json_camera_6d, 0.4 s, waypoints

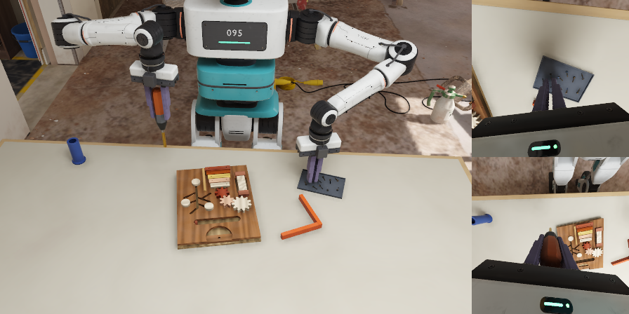R -233 -133 1262, 0 75 66, 97 15 -17, 33. L 254 68 1358, 0 75 66, 98 -11 13, 8. Base. Camera 975, 0 -75 -66
{"right": {"position": [-0.233, -0.133, 1.262], "rotation": [0.231, -0.640, 0.733, 0.973, 0.154, -0.173], "gripper": 0.033}, "left": {"position": [0.254, 0.068, 1.358], "rotation": [-0.173, -0.647, 0.743, 0.985, -0.110, 0.133], "gripper": 0.008}, "base": [0.000, 0.000, 0.000]}

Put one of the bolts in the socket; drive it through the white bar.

{"right": {"position": [-0.233, -0.134, 1.262], "rotation": [0.231, -0.639, 0.733, 0.973, 0.154, -0.173], "gripper": 0.023}, "left": {"position": [0.257, 0.077, 1.372], "rotation": [-0.181, -0.646, 0.741, 0.983, -0.115, 0.140], "gripper": 0.009}, "base": [0.000, 0.000, 0.000]}
